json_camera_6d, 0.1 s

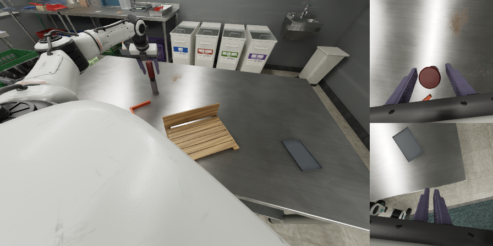R 545 170 230, 12 49 86, 82 44 -36, 11. L -203 -312 747, -1 33 94, 100 -2 1, 70. Base. Head 44 51. Camera 541, 0 -63 -78
{"right": {"position": [0.545, 0.170, 0.230], "rotation": [0.555, -0.752, 0.355, 0.824, 0.436, -0.362], "gripper": 0.011}, "left": {"position": [-0.203, -0.312, 0.747], "rotation": [-0.022, -0.943, 0.331, 1.000, -0.019, 0.013], "gripper": 0.070}, "base": [0.000, 0.000, 0.000], "head": [0.770, 0.888]}

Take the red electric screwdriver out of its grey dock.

{"right": {"position": [0.546, 0.171, 0.231], "rotation": [0.555, -0.752, 0.355, 0.823, 0.437, -0.362], "gripper": 0.011}, "left": {"position": [-0.204, -0.310, 0.750], "rotation": [-0.021, -0.944, 0.330, 1.000, -0.018, 0.014], "gripper": 0.070}, "base": [0.000, 0.000, 0.000], "head": [0.768, 0.888]}
